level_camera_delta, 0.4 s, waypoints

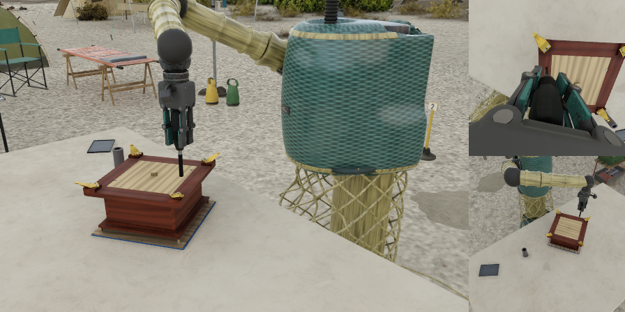R -147 372 1062, -1 100 -2, -87 0 50, 29. Base. Camera 661, 0 37 93, 100 1 0

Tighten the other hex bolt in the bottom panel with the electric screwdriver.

R508509588501500499471
